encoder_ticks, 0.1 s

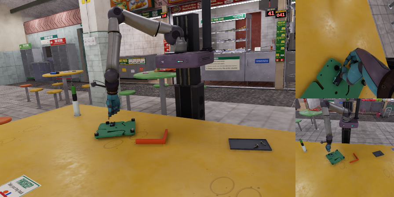R joints 47 67 20 101 105 -29 -8, 434 -228 47, 41 25 -88, -63 -62 -47, 0, tips 17 35 106, 19 55 107, 7 44 71, -10 41 63, -21 39 57. Torso joints 815. Base. Camera 1289 724 421, -77 -60 -22, -60 80 -8
2579,2815,2279,3201,3241,1713,1955,0,17,35,106,19,55,107,7,44,71,-10,41,63,-21,39,57,815,0,0,2048

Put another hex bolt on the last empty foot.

2593,2823,2298,3186,3268,1690,1907,0,17,36,106,19,54,108,7,44,71,-10,41,63,-21,39,57,815,0,0,2048
